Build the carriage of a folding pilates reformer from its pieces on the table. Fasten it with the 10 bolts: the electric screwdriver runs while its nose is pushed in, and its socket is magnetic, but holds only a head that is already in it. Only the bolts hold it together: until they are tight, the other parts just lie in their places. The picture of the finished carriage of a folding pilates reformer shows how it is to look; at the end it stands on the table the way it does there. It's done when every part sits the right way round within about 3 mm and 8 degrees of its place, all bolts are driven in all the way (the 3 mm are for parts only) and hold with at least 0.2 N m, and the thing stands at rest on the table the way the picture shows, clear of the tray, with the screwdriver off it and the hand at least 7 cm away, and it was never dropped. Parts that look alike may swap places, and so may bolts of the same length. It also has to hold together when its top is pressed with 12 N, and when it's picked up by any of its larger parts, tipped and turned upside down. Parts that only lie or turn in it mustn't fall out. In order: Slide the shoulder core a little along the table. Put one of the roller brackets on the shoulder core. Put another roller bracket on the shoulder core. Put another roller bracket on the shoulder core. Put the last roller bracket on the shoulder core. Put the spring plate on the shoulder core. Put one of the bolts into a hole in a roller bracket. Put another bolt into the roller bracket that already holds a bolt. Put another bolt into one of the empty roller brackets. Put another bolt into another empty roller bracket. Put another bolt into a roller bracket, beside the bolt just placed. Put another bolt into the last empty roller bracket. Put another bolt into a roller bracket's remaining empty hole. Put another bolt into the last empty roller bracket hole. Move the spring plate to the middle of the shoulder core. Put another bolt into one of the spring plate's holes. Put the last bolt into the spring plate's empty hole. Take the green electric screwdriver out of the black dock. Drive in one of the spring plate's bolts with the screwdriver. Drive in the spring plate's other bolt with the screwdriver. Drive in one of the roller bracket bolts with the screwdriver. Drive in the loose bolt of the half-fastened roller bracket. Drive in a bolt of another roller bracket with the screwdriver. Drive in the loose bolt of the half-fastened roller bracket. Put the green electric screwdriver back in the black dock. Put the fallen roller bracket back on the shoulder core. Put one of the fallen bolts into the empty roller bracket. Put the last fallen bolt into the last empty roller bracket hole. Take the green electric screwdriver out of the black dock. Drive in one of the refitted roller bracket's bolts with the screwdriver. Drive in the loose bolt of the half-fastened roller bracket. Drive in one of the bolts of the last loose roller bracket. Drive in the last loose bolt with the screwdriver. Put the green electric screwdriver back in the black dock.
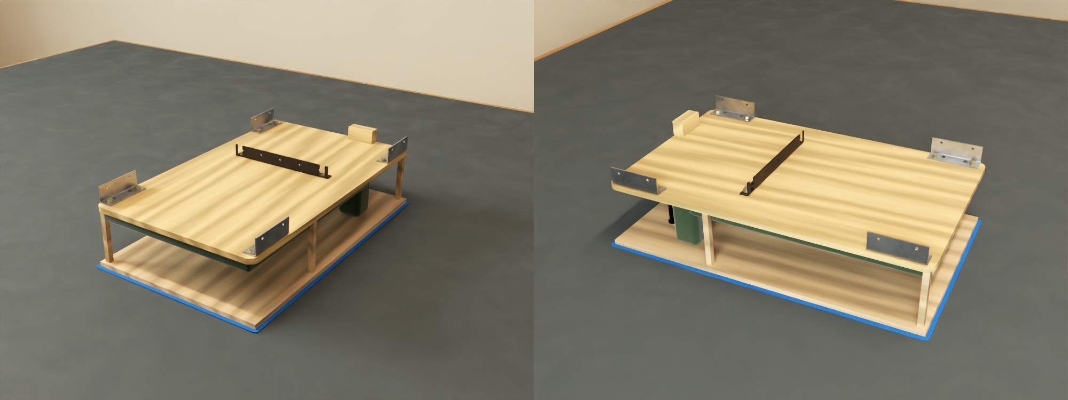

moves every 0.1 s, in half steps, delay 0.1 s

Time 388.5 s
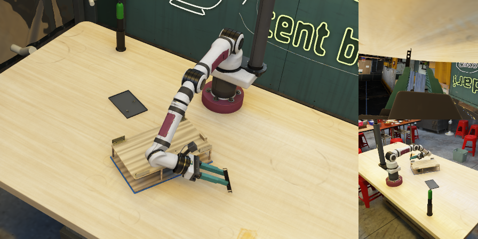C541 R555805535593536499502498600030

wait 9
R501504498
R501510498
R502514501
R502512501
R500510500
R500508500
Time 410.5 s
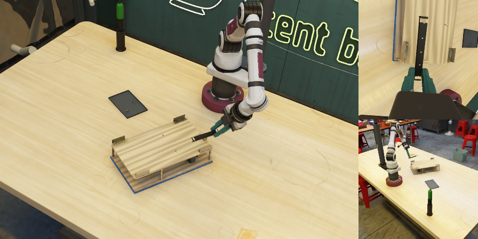C541 R545787574455582535458445572013

R460528590547494517500
R458536576542500515500
R469538551528502512500
R484534528514502507500
R493526513
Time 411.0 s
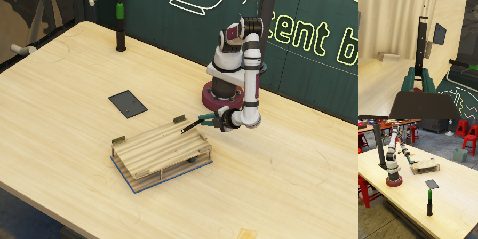C541 R536794593443557559464418544013

R499518504
R500512500
R500508500
R500506500
R500506500
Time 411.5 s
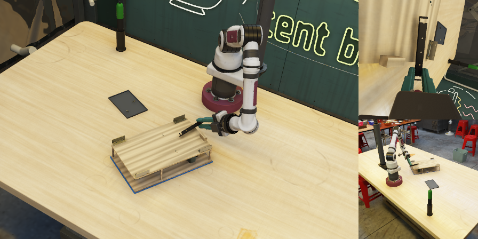C541 R535798595442555561465417542013

R500506500
R500504500
hold
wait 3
R500500500500500500531
hold
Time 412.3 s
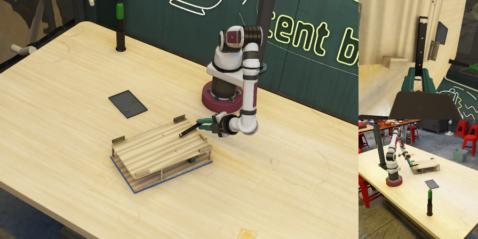C541 R535800595442555560465417543013

hold
hold
hold
hold
hold
R503498497
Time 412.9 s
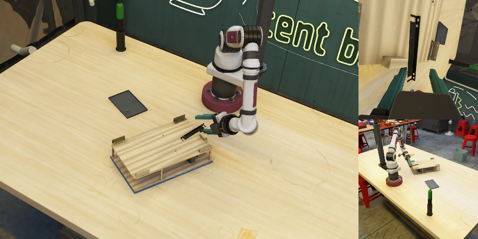C541 R535800595442555560465417543044

R507494492
R514488486
R517482481
R521480478
R521480478
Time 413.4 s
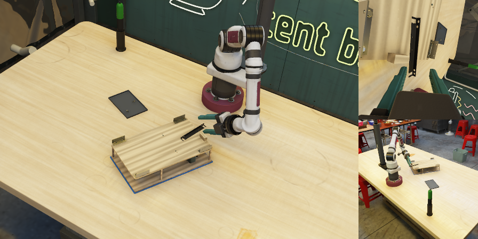C541 R538797591442555560465417543044

R516484484
hold
hold
hold
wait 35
R500492500
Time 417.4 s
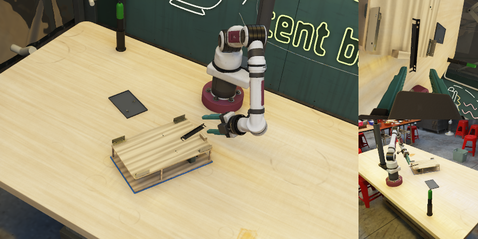C541 R541794589443555560465417543044

R498484499501500498474
R493472495491500490500
R488464492478500479500
R479466488464500468500
R472476484458500462500
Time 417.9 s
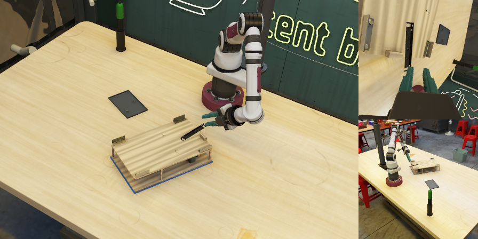C541 R539788588449567554456426551018

R469492481455500459500
R469506481455498459500
R474520484455498459500
R479528486455500459500
R485532488461500465500
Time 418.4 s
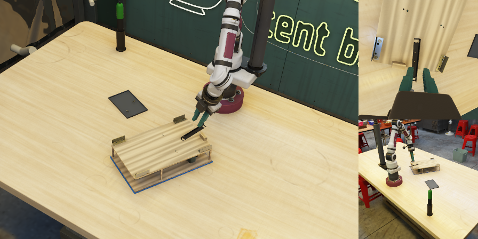C541 R530789585481596520436472572018

R488530492468500472500
R493528495478500484500
R494526498490500492500
R498520499
R500514500
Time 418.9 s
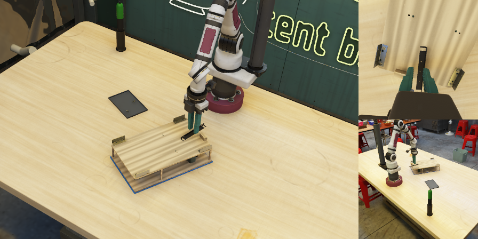C541 R528797583499600500433499575018

hold
hold
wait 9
R500502500
R500506500
R500510500
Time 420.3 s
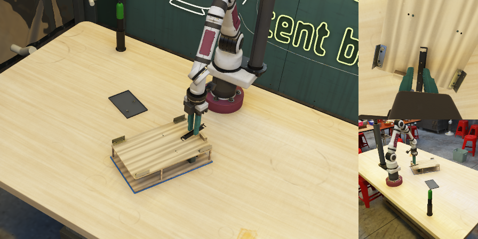C541 R528799583499600500433499575018

R500510500
R500508500
R499504502
R497504503
R497504503
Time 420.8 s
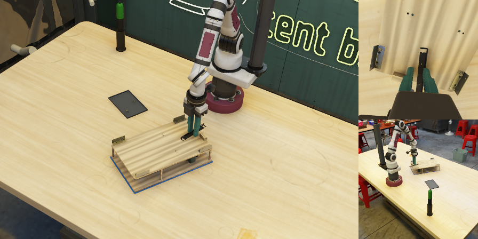C541 R528800584498600500433499575018

R497504503498500499500
R497504503
R497504501
R499504502
hold
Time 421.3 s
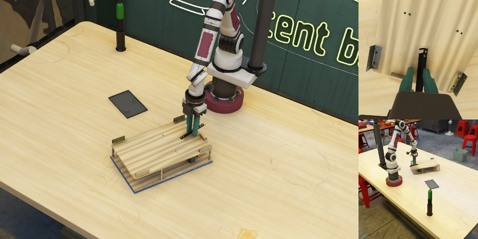C541 R527801584499600500433499575018

R500502500
hold
R500502500
R500502500500500500482
R500502500
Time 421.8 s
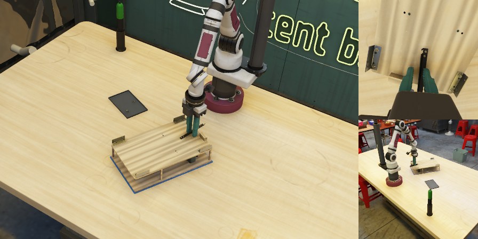C541 R527802584499600500433499575018

hold
hold
hold
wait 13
R500498500
R500496500
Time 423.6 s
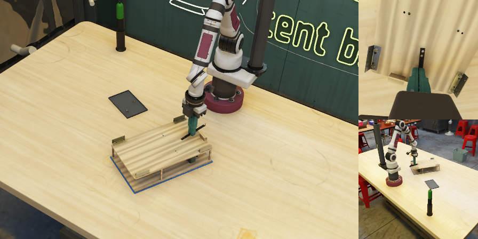C541 R527802584499600500433499575000

R500492500
R500488500
R498482499
R498478499500502500500
R491474495500516500500
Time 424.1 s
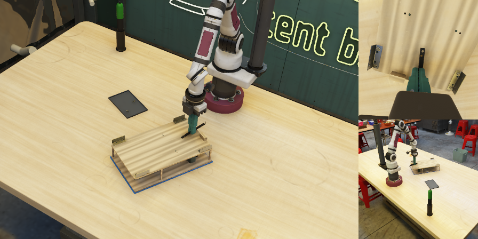C541 R527799584499600500433499575000

R484470492500534500500
R480472491502550501500
R478476490502560501500
R478480490500564500500
R476484489500564500500
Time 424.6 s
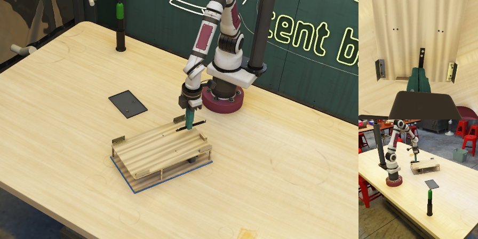C541 R524792583498600501461499592000

R475488487500562500500
R473492486500562500500
R473496486499564502500
R473500486499564502500
R473502486499564502500
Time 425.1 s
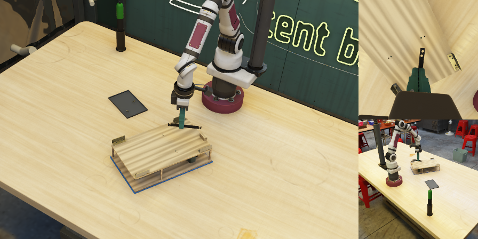C541 R518790579499600501518499598000

R472506488500564500500
R472508488500562500500
R474512489499562502500
R474518489499560502500
R475526487499558502500
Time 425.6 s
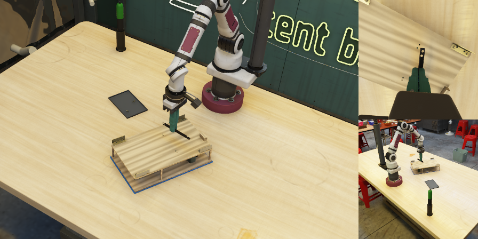C541 R511791575500600502569499573000

R481530489497540501500
R487532493497520501500
R492528497
R498520499500502500500
R500510500
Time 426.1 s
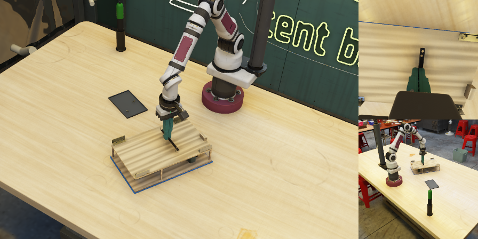C541 R507799572500600502587499549000

R500506500
R500506500
hold
hold
hold
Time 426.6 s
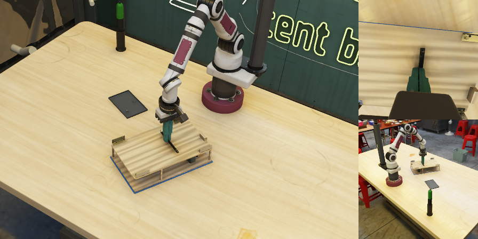C541 R507801572500600502587499549000

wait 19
R500502500
hold
R500504500
R500504500
R500504500
R500504500
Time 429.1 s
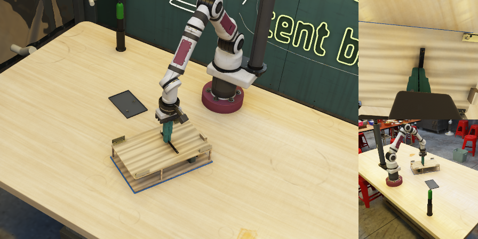C541 R507802572500600502587499549000

R500504500
hold
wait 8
R500502500500500500514
R500502500500500500510
hold
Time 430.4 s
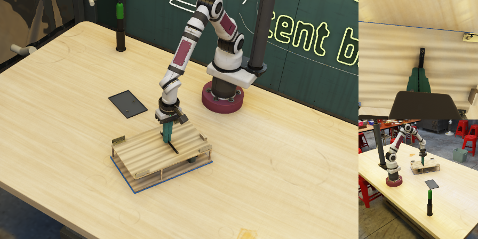C541 R507802572500600502587499548000

hold
R500502500
hold
R500502500
R498502499
hold
R497502497
hold
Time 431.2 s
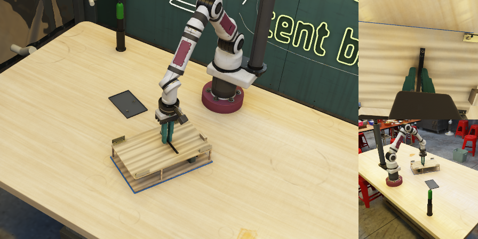C541 R507802572500600502587499548010

R498498499
R500494500
R500492500
R500494500
R500496500
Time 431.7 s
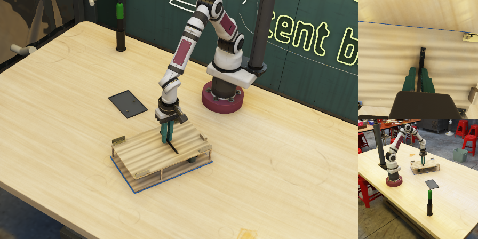C541 R506801572500600502587499548010

hold
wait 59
R500498500
R500494500
R500488500
R500484500
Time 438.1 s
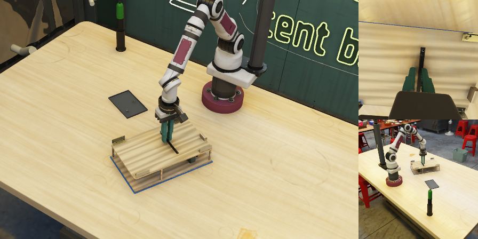C541 R506800572500600502587499548010

R499480502
R499478504497500501500
R490478516497502503504
R472480539497504501500
R455482563496498501500
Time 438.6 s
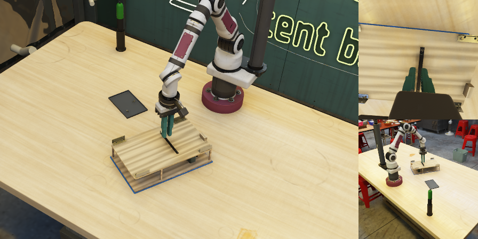C541 R506795573499600500588501548010

R447486579493486502500
R444490586492478504500
R442494588494472506500
R442500588495470509500
R441506589496470511500
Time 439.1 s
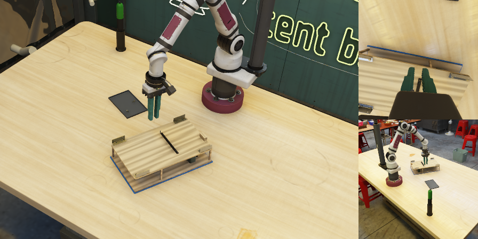C541 R492792593498600493581506559014

R443516590499470510503
R444528588501468509500
R447542583501466509500
R452556576504466508495
R457566568505470504500
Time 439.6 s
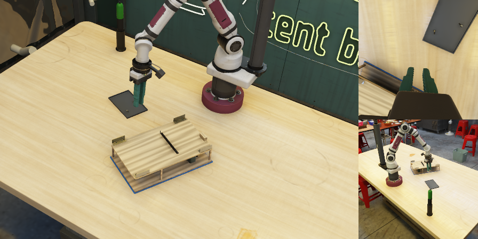C541 R478797616493599487560514578017

R463570557504478501500
R474566544504488499500
R484552526505496498500
R492536512503500497500
R496524505
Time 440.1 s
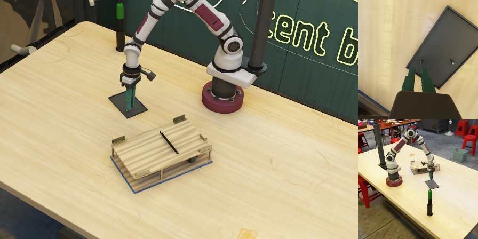C541 R470813629495599489547512588012

R499514502501500498500
hold
hold
hold
hold
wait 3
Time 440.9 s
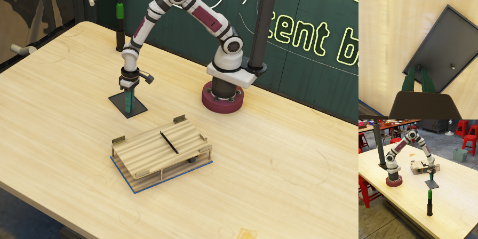C541 R469817629497599489547511588012

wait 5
R498504499502496501500
R497508501502494501500
hold
R500504500
R500504500
R500504500
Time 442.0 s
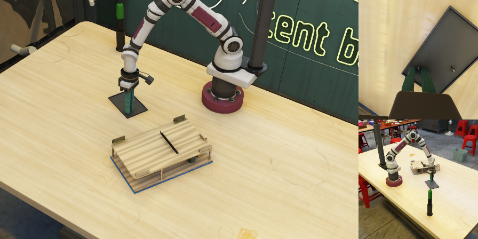C541 R469818629497599490545510589012

hold
hold
R500500500500500500488
hold
hold
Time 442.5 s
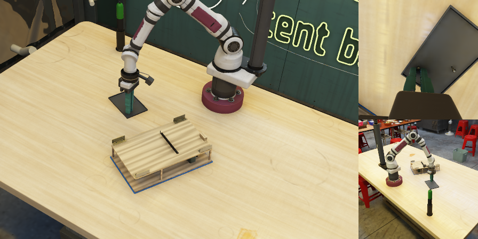C541 R469818629497599490545510589002

hold
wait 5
R500500500500500500514
R500500500500500500510
hold
hold
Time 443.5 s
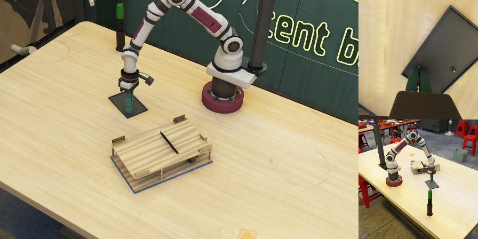C541 R469818629497599490545510589009

hold
hold
R500496500
R500492500
R500490500
hold
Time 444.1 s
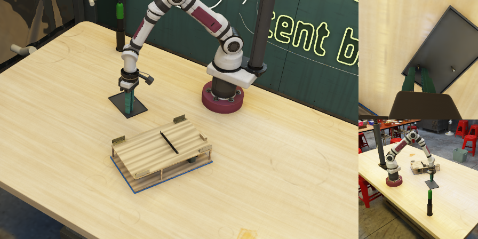C541 R469818629497599490545510589012

R500498500
hold
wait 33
R497500501500498500500
R493500502
R492502504498496499500
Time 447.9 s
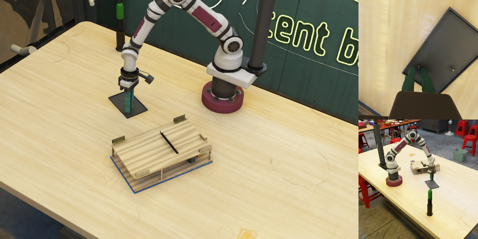C541 R469817630497599490544510589012

R492502504
R492502504
R496504501
R500506500
hold
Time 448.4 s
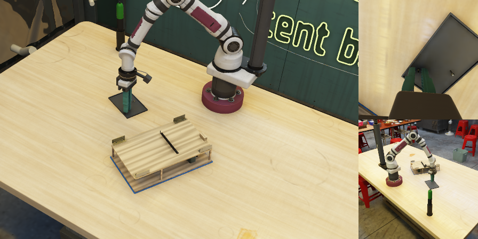C541 R467818630498599489543511590012

R500504500
hold
R500502500500498500488
R500500500
hold
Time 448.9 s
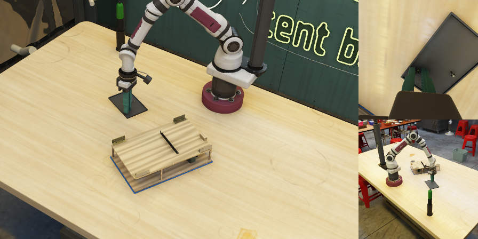C541 R467818630498599489542511590011

hold
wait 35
R500498500
R500496500
R500494500
R500492500500504500500
